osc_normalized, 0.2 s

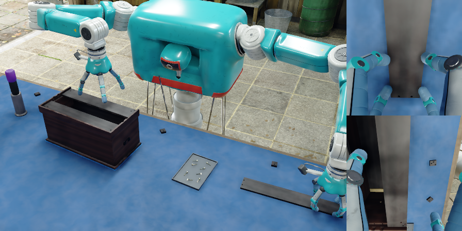R 390 -158 189, 0 0 -100, -66 75 0, 126, tips 0 -72 123, 96 0 109, 0 72 123, -96 0 109. L 414 626 15, 0 -1 -100, -66 -75 0, 63, tips 0 40 122, 35 0 123, 0 -36 123, -41 0 123. Base. Camera 1286 546 837, -75 -36 -56, -43 90 0

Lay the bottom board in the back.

[-0.011, 0.004, 0.047, 0.001, 0.001, -0.070, -0.75, 0.000, 0.071, -0.002, 0.000, 0.000, 0.000, 0.000, -0.070, 0.000, 0.000, 0.000, 0.000, -0.001, 0.005, 0.012, 0.000, 0.000, 0.000, 0.23, 0.000, 0.000, 0.000, 0.000, 0.000, 0.000, 0.000, 0.000, 0.000, 0.000, 0.000, 0.000, 0.000, 0.000, 0.000]
